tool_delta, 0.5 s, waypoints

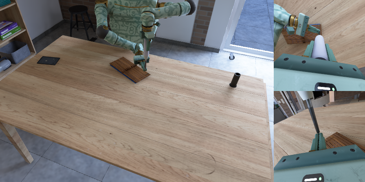R 61 886 1180, 24 21 -95, -97 0 -25, 2. L 65 703 1169, -1 100 0, 41 0 -91, 36. Base. Camera 948, 0 68 73, 100 -1 0

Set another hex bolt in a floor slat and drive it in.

R501501500500500500499 L498500500500501545490 B500500500
